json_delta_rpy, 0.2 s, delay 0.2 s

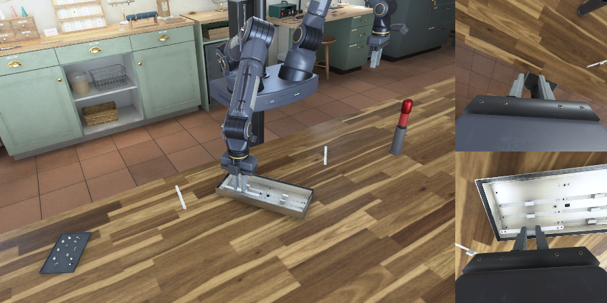R 505 -446 50, 0 0 -100, 85 53 0, 17. L 343 341 272, 0 0 -100, 34 -94 0, 30. Base. Camera 1269 -883 742, -75 39 -53, 49 87 -6

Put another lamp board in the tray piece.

{"right": {"position": {"x": -0.5, "y": 0.0, "z": -7.6}, "grip": 0.13}}
